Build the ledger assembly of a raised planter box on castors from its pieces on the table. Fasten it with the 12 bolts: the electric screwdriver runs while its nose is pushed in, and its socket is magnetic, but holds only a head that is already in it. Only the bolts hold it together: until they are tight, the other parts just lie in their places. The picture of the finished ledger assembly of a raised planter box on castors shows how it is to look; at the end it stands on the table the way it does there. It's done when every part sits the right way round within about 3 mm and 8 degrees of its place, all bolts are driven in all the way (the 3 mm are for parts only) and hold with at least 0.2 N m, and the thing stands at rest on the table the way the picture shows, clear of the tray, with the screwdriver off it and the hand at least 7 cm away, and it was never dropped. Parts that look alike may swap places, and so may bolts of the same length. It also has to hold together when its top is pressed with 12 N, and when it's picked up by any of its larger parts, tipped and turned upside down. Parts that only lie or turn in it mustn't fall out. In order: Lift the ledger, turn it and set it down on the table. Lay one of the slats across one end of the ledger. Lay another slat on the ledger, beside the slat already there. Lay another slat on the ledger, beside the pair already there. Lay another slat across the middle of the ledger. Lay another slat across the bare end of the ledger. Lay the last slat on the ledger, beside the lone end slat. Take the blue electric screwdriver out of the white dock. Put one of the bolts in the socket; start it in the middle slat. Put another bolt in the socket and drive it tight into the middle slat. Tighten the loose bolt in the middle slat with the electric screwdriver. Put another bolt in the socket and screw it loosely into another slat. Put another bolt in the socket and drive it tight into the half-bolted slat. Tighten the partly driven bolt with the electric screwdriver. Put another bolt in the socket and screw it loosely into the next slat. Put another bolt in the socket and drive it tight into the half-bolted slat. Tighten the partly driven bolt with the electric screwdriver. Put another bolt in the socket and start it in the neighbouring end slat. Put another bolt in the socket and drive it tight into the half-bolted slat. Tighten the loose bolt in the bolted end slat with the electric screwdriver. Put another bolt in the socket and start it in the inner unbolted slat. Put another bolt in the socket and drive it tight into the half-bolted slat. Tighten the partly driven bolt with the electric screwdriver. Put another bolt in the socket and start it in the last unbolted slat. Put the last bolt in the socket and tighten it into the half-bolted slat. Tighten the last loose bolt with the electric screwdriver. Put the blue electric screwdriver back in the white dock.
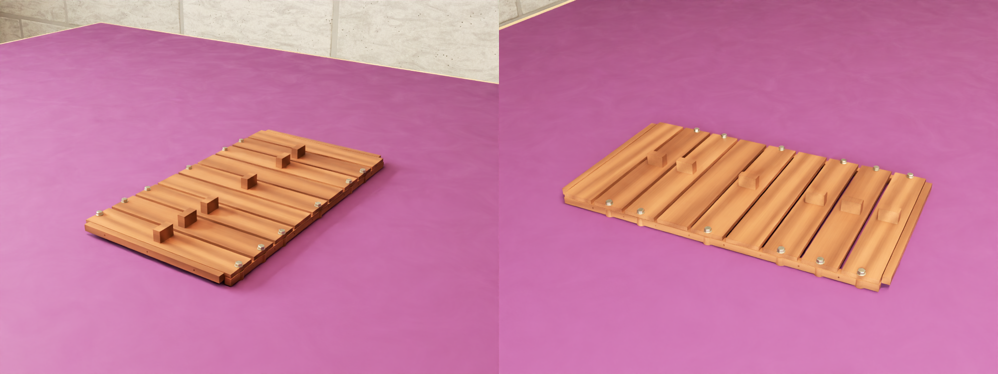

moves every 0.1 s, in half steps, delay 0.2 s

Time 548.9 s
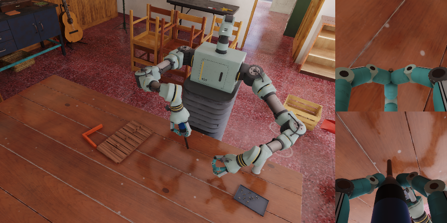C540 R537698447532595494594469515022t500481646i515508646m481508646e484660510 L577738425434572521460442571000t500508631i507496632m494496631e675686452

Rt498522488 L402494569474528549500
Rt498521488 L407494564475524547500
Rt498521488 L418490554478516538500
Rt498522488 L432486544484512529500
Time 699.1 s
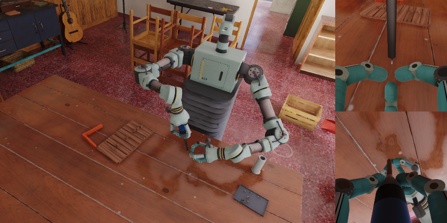C540 R538701447532595494594469515021t500481646i515508646m481508646e483656511 L550733443413540527507454589013t500515633i513493632m487493632e665706458

Rt498522488
Rt498522488
Rt498522488
Rt498522488
Rt498522488
Rt498522488
Rt498522488
Rt498522488
Rt498522488
Rt498522488
Rt498522488
Rt498522488
Rt498522488
Rt498522488m529482478
Rt498522488
Rt498522488
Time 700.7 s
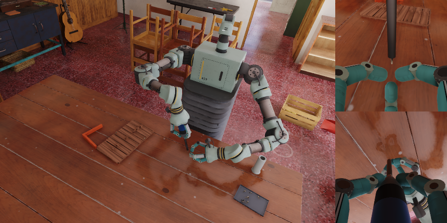C540 R538701447532595494594469515021t500481646i515508646m481508646e483656511 L550733443413540527507454589013t500515633i513493632m487493632e665706458

Rt498522488
Rt498522488
Rt498522488
Rt498522488
Rt498522488
Rt498522488
Rt498522488
Rt498522488
Rt498522488
Rt498522488
Rt498522488
Rt498522488i481489488
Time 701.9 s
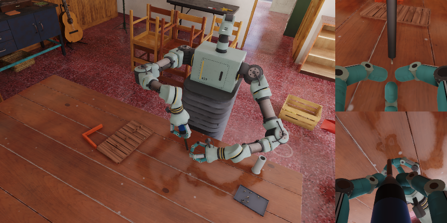C540 R538701447532595494594469515021t500481646i515508646m482508646e483656511 L550733443413540527507454589013t500515633i513493632m487493632e665706458

R495496505498498500500t498522488 L502496502503498495500
R486496510498494502500t498522488 L508498497511494490500
R469498523497488505500t498522488m528481479 L520498489525486480500
R451500536495482507500t498522488 L533498478543474469500
